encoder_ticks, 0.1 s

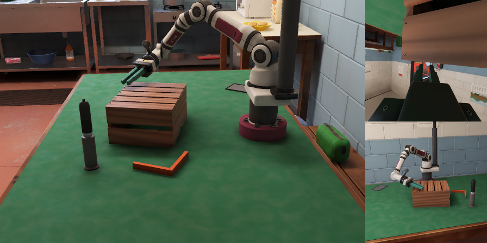R joints 43 61 75 41 101 14, 493 -148 922, 55 79 -28, -82 58 2, 15. Camera 329 1348 1376, -3 -92 -39, -100 4 -2
2543,2737,2905,2519,3192,2203,15

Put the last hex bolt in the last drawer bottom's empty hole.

2585,2686,2921,2437,3207,2216,15
